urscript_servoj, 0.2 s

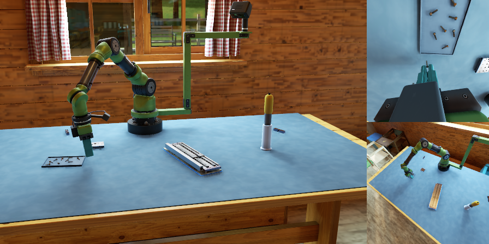R joints 45 44 15 82 -28 73 33, 398 -257 47, -7 12 -99, -99 -15 5, 6. Camera 1844 -194 570, -94 20 -28, 20 98 0
servoj([0.7769, 0.7767, 0.2695, 1.4361, -0.4924, 1.2701, 0.5792])
rq_move(239)

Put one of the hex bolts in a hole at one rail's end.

servoj([0.7716, 0.7760, 0.3229, 1.4269, -0.4186, 1.3823, 0.5405])
rq_move(254)
